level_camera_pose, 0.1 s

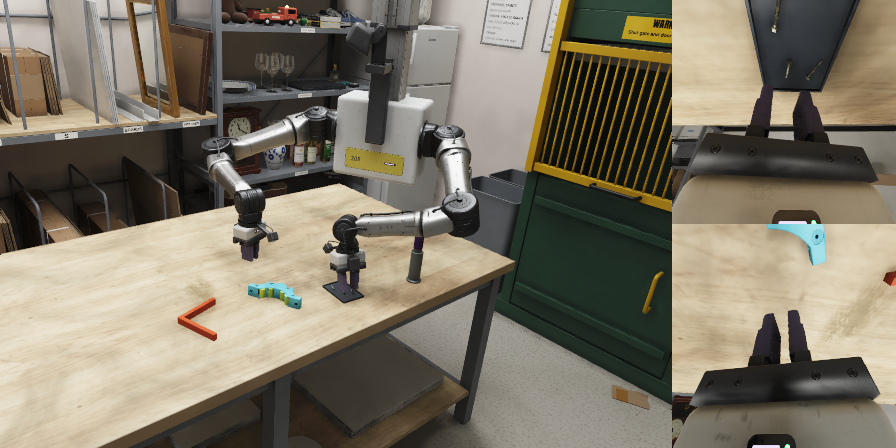R -209 734 1448, 1 100 0, -51 1 -86, 13. L 92 787 1396, 10 98 -19, 90 -1 43, 27. Base. Camera 834, 3 39 92, 100 -7 0
R448684612501600500449501414013 L523697599510598481590499543027 B500500500

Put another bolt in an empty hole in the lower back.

hold
